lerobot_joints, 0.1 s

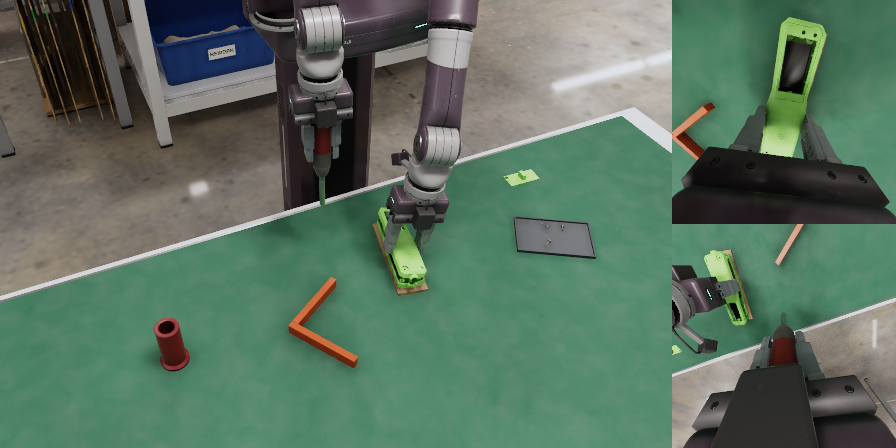R joints 12 1 48 104 0 27 0, 355 -249 993, -1 1 -100, -21 -98 -1, 32. L joints -35 73 9 64 17 32 6, 459 -130 810, -4 -16 -99, 24 96 -17, 49. Torso joints 779. Base. Camera 1165 -625 1682, -64 32 -69, 44 90 1
{"right_j1.pos": 11.6, "right_j2.pos": 0.6, "right_j3.pos": 47.5, "right_j4.pos": 104.5, "right_j5.pos": 0.1, "right_j6.pos": 27.4, "right_j7.pos": 0.1, "right_grip.pos": 34, "left_j1.pos": -34.8, "left_j2.pos": 73.0, "left_j3.pos": 9.2, "left_j4.pos": 63.5, "left_j5.pos": 17.0, "left_j6.pos": 31.9, "left_j7.pos": 6.4, "left_grip.pos": 53, "t1.pos": 779.2, "forward.pos": 0.0, "left.pos": 0.0, "turn_left.pos": 0.0}

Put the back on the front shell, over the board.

{"right_j1.pos": 11.7, "right_j2.pos": 0.5, "right_j3.pos": 47.5, "right_j4.pos": 104.6, "right_j5.pos": 0.1, "right_j6.pos": 27.5, "right_j7.pos": 0.1, "right_grip.pos": 24, "left_j1.pos": -33.6, "left_j2.pos": 73.4, "left_j3.pos": 10.1, "left_j4.pos": 63.1, "left_j5.pos": 22.2, "left_j6.pos": 31.3, "left_j7.pos": 0.6, "left_grip.pos": 48, "t1.pos": 779.3, "forward.pos": 0.0, "left.pos": 0.2, "turn_left.pos": 0.0}
